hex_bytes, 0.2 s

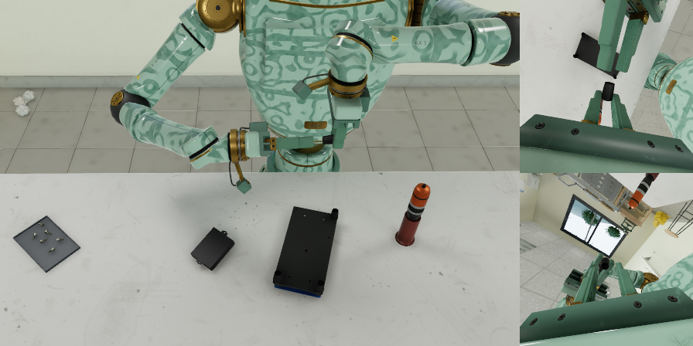R 100 673 729, 100 -7 1, 4 71 71, 33. L 160 662 730, 0 100 1, -1 -1 100, 19. Base. Camera 1772, 1 72 69, 100 -1 0

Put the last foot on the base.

8007F78217FA7F3805B36800800800800800800FFF800800800
